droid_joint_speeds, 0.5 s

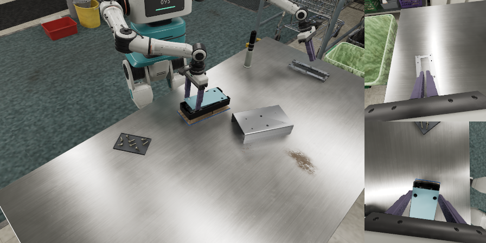R joints 87 8 -97 74 -93 86 -29, 500 -24 856, 0 -8 -100, -100 -8 0, 86. L joints 62 83 -82 51 110 -42 -17, 452 776 851, 49 20 -85, 38 -92 1, 8. Torso joints 353. Base. Camera 1407 -530 1745, -64 32 -70, 44 90 1

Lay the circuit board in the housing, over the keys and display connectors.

[-0.02, -0.03, -0.01, -0.03, -0.01, 0.00, -0.01, 0.40, 0.00, 0.00, 0.00, 0.00, 0.00, 0.00, 0.00, 0.93, 0.000, 0.000, 0.000, 0.000]
